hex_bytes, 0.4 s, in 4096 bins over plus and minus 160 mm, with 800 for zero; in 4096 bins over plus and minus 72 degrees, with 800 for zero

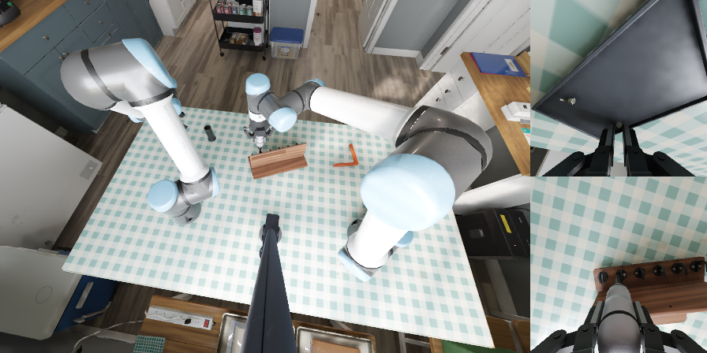R -24 658 502, 0 100 2, 99 0 15, 35. L -587 812 701, -45 87 -21, 42 0 -91, 10. Camera 842, 0 91 42, 100 0 0

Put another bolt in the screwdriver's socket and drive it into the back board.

80180080C800800800B128007F17F1800800800F11
